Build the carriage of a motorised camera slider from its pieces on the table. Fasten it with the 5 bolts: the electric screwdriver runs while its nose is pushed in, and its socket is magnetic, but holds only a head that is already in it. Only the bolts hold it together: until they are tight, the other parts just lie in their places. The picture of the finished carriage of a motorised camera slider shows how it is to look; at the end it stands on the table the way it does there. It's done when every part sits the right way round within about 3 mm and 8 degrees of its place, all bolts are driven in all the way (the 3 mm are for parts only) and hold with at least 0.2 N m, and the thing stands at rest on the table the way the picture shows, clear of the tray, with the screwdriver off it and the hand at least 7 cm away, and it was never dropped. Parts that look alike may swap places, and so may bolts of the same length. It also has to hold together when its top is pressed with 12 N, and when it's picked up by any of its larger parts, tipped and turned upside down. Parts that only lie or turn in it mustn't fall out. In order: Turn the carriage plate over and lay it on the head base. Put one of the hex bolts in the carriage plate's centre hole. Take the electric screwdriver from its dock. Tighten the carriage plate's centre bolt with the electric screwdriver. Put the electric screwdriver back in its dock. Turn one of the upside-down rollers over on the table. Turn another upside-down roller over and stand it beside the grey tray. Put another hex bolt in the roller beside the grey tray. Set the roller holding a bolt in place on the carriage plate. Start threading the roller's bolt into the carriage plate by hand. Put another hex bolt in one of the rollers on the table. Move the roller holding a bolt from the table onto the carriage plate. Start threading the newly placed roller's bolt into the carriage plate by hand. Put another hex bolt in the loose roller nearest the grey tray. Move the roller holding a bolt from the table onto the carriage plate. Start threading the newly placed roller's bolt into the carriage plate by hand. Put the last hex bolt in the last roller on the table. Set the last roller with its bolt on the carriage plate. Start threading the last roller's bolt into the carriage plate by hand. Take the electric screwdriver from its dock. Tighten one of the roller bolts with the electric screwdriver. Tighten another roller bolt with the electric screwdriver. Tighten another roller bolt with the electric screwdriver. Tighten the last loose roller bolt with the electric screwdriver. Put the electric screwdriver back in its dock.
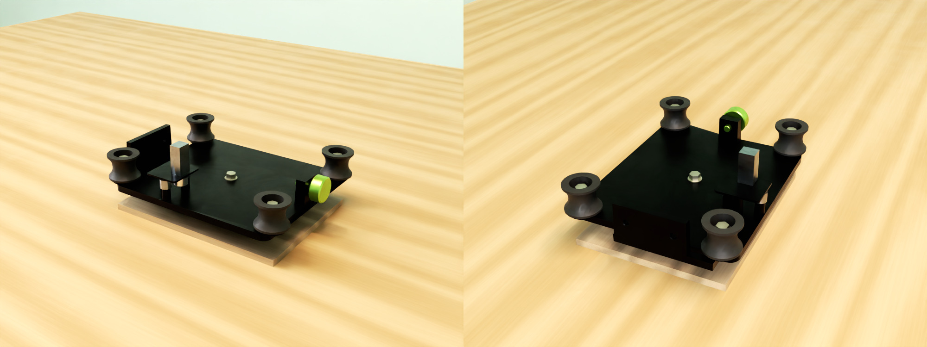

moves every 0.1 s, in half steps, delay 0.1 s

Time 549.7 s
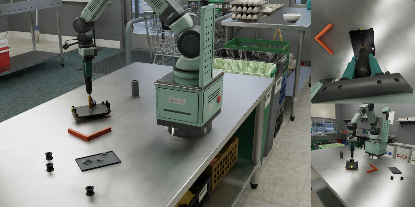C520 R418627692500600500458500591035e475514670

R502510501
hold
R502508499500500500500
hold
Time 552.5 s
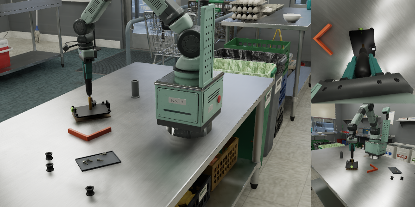C520 R418630692500600500459500591035e474515670

hold
R502510501
hold
R502512499
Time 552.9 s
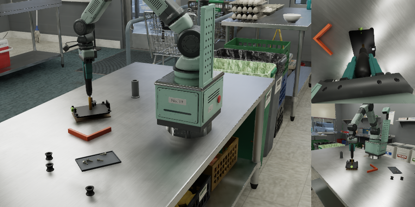C520 R418630692500600500458500591035e474515671

hold
hold
hold
R502510501
hold
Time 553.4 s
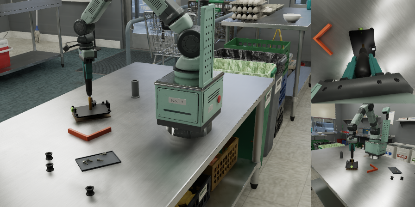C520 R418630692500600500459500591035e474515671

hold
R501512498
hold
hold
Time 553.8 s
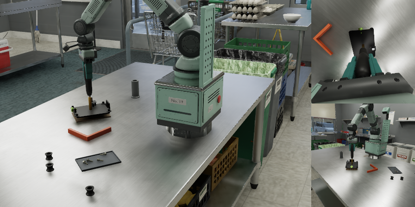C520 R418630692500600500459500591035e474515670

hold
hold
Re476514447
hold
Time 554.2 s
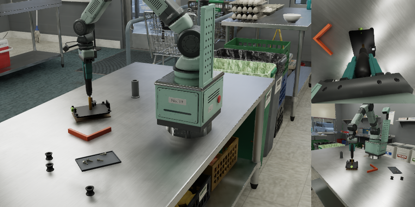C520 R418630692500600500459500591035e473515668

hold
R502482501
R502438501
R502428501
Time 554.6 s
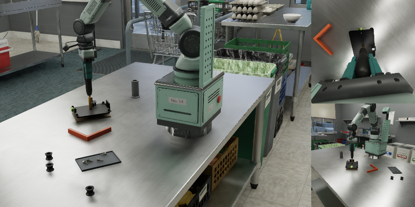C520 R418627692500600500459500591035e474514663

R499454502
hold
R500498500
hold
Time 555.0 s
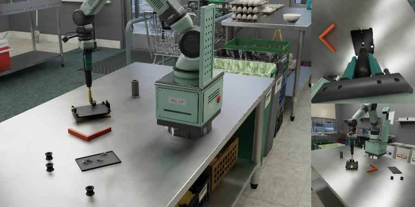C520 R418619692500600500459500591035e476512662

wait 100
R505496510500496500500
R513492521500492500500
R528488540500484500500
R540486556500476500500
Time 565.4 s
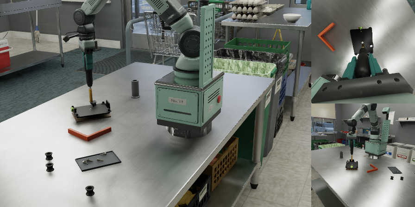C520 R420619695500600500455500589035e478510664

R555484573500468500500
R563482582500464500500
R568480587501464498500
R567480589501464498500
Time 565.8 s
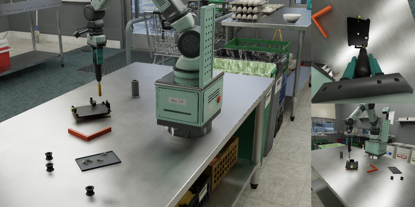C520 R432616710500600500436500577035e485507673

R567482589500462500500
R567480591500462500500
R567480589500462500500
R569478592500462500500
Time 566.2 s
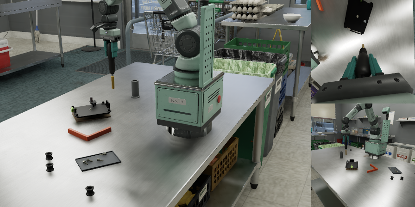C520 R446612728500600500418500557035e493505682

R569478592500462500500
R569478592500462500500
R565482584500464500500
R555484573501468498500
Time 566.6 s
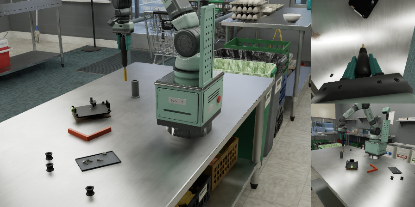C520 R460608747500600499406500533035e499505691

R540496554502478499500
R522508530500486500500
R509512513
R503504505500498500500
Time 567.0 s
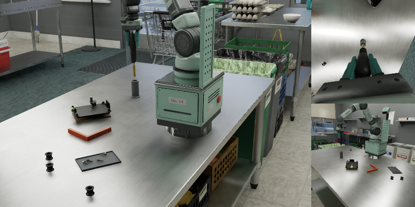C520 R467608756500600499402501519035e501507696

R500500500
hold
hold
hold
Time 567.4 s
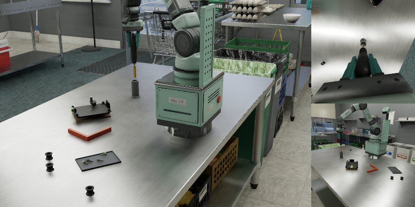C520 R467609756500600500402501519035e501507696

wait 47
R500502500
R498516499
R499534498
R498554499
R498564499
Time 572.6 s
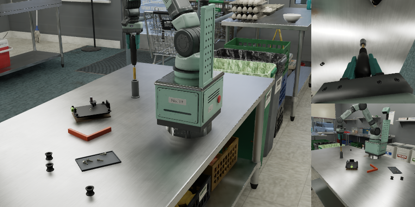C520 R467614756500600500402500519035e499509698

R500572500
R500566500
R500550500
R500530500
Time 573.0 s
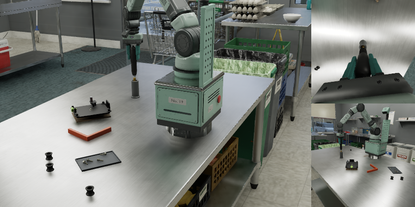C520 R467628756500600500402501519035e495515704

hold
hold
hold
R500498500
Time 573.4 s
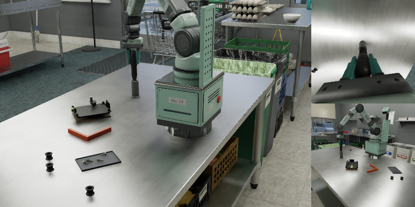C520 R467631756500600500402500519035e494515704

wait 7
R502502501
R502508501
R502510501
R500508500
R499508502
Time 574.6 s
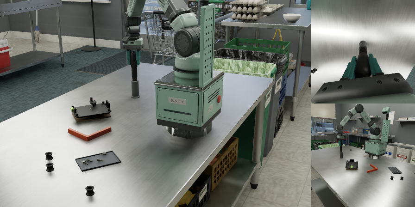C520 R467633756500600500402500519035e494516705

R500508500
R500508500
R500506500
R500504500
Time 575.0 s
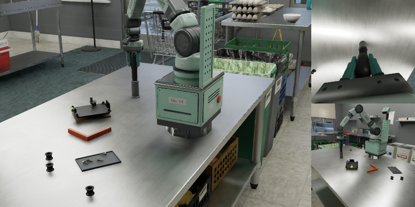C520 R467635756501600500402501519035e493517706

hold
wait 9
R498502499499500502517
hold
hold
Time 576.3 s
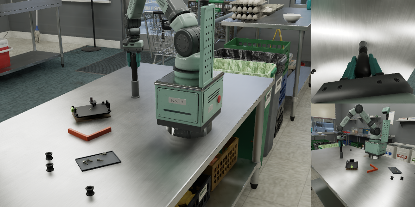C520 R467635756501600500402501519037e493517706

hold
hold
hold
R502494501
R502480501
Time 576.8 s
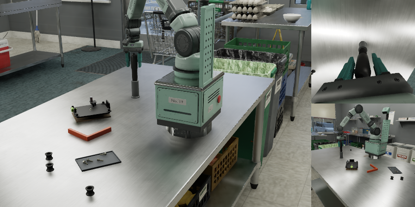C520 R467635756500600500402500519052e493517706

R499462502
R498442499
R498428499e525468472
R500426500
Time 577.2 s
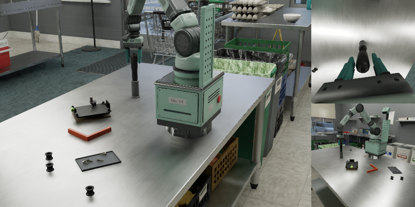C520 R467626756500600500402500519052e497512702

R502434501
R502452499
R501470498
R501488498
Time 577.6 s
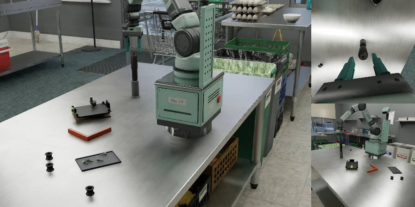C520 R467614756500600500402500519052e500508698

hold
hold
hold
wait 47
R497498495500500500496
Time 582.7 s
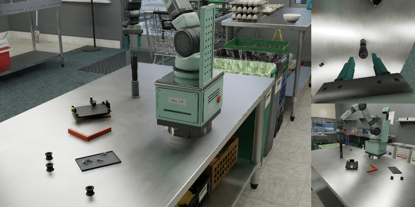C520 R467613756500600500402500519052e500508698

R493494481498498499500
R485490460494496500500
R473484436489492501500
R463480414487490502500
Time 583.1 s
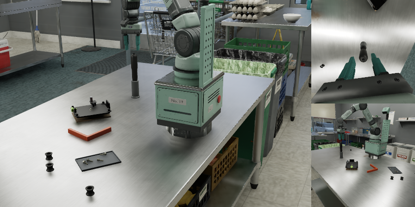C520 R464611749500600496401501516048e500506694

R458478402485488502500
R456478395483488501500
R456480391483488501500
R459484394483490501500
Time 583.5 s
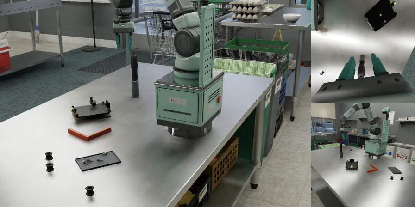C520 R455607728499599485400501508048e501502687

R459486392481488501500
R459486394481488501500
R460488396483488501500
R458492397483488501500
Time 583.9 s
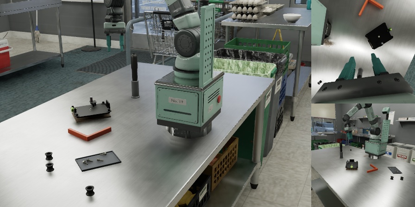C520 R447604706501596473400501499048e500501682

R458494396481488501500
R460496396482488499500
R460498396482488499500
R458500396484490499500
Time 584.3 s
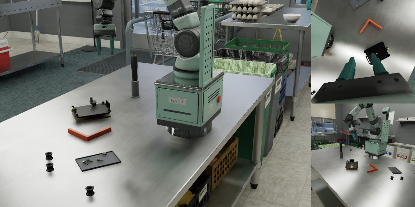C520 R438603685504592462400500491048e496502678

R456498395484490499500
R458498396482488497500
R456498395482488497500
R455500393482488497500
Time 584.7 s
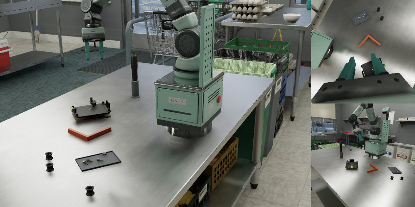C520 R429603663509587451402501483048e489505676

R458500396484490497500
R460506396484490497500
R460514398482488497500
R459526400482488497500
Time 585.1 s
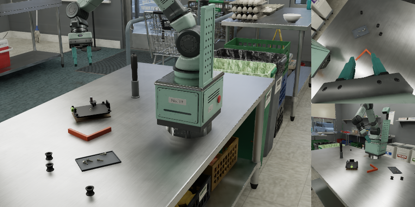C520 R421604641516581443403501474048e479511673

R460536402484490497500
R461546401485490495500e434562489
R463556407487490496500
R464568412487492496500
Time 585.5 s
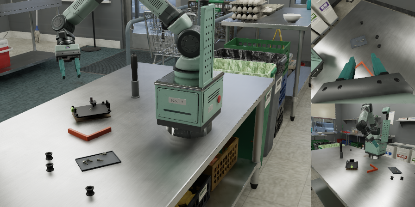C520 R413613622523574436406501467048e466523670

R468578419487492496500
R470584426489492497500
R471586431490492497500
R472588433490494497500
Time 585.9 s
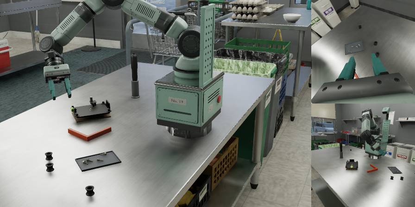C520 R406629606529567432408501461048e453542664

R473588438490494497500
R473588436489494497500
R473588431489494497500
R473586436490494497500
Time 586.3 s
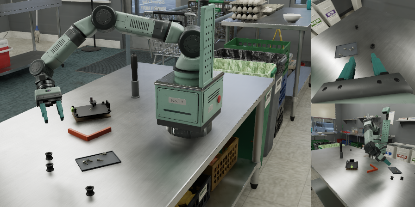C520 R401647593535561429410500456048e445566656

R475586444492494498500
R480578461494496498500
R489564480
R493540494
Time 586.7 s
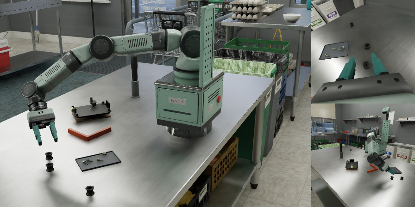C520 R397663584538558428412500453048e444591646

R498518499
R500506500
hold
hold
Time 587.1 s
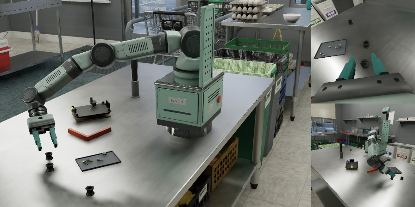C520 R397665584538558428411500454048e444594646

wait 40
R498506499500500500495
R498518501
R499528502
R500532500
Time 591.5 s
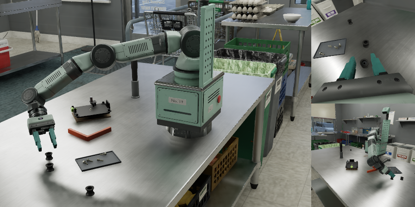C520 R396667584538558428411500454043e445598645

R501530498
R501524498
R500514500
R500506500500500500503
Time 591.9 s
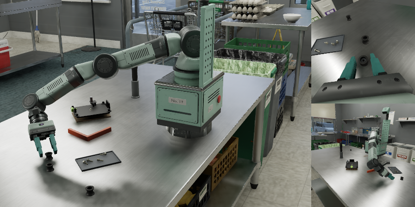C520 R396673584538558428411500454043e447606643

hold
hold
R500500500500500500495
hold
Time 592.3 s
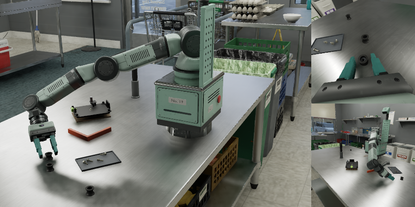C520 R396673584538558428411500454046e448607643

hold
R500500500500500500495
hold
R500500500500500500495
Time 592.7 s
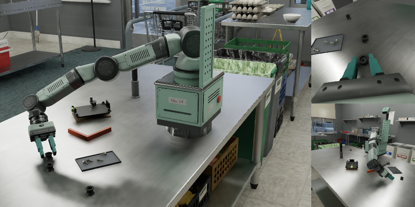C520 R396673584538558428411500454035e448607643

hold
R500500500500500500495
hold
R500500500500500500495
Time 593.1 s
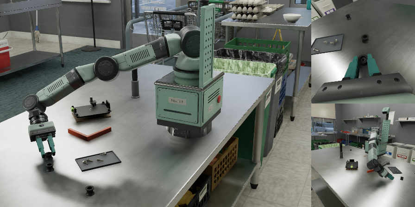C520 R396673584538558428411500454027e448607643

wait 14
R501498498506500502500
R501494498513500506500
R501490498522500511500
R500488500529500515500
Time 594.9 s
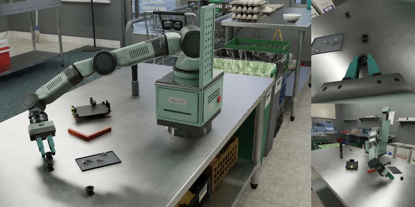C520 R397672584536564432411500454027e445596643

R500490500532500518500
R500494500534500519500
R500498500534500519500
R501498498535500517500
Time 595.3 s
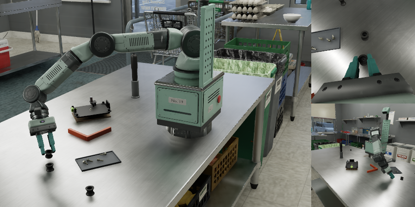C520 R397671583526582450411500454027e445578638

R500500500533500516500
R500502500532500518500
R500500500534500519500
R500500500534500519500
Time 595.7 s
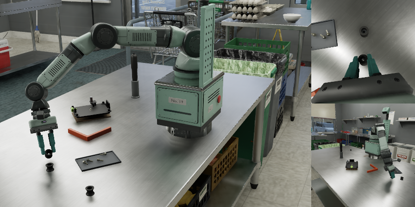C520 R397671584515594470411500454027e449568627

R501500498535500517500
R500500500535500517500
R501500498534500519500
R498498499532500518500
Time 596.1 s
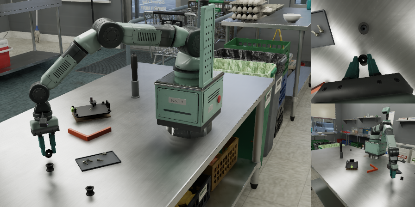C520 R397671584503600494411500454027e455565614

R501500498535500517500
R500500500535500517500
R502502501532500518500
R499502502532500518500
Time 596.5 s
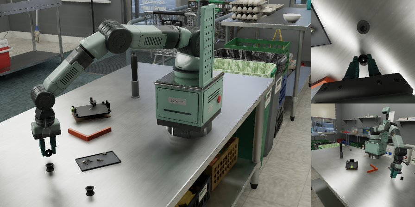C520 R396671583491598517411500454027e463567601

R502504501535500517500
R501504498535500517500
R501510498532500518500
R500514500528498517500
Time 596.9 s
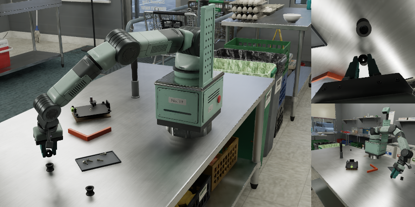C520 R397672583480590540411500454027e471576591

R499514502523498513500
R500510500518500510500
R501506498511500505500
hold
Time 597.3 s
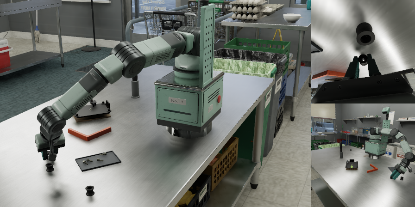C520 R397674583473582551411500454027e474585588

hold
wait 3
R499502502500500500514
R499502502500500500511
hold
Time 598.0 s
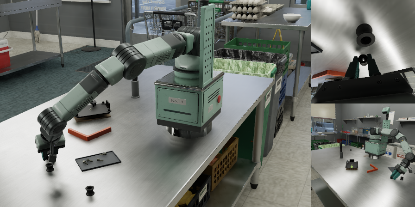C520 R397674583473582551411500454028e474585587

hold
hold
R500498500495500496500
R500496500486500492500
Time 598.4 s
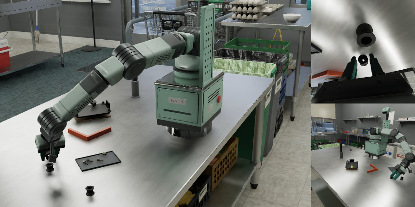C520 R397674583474582550411500454038e474584588

R499492502477502487500
R498492501469500484500
R498492499465500483500
R500494500464500481500
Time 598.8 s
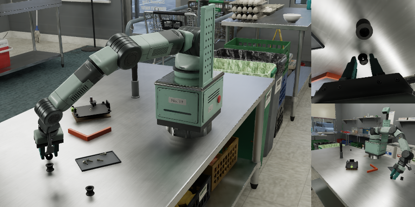C520 R396673584483593533411500454038e468573594

R502498501464500481500
R499498502464500481500
R499498502464500481500
R500498500464500481500
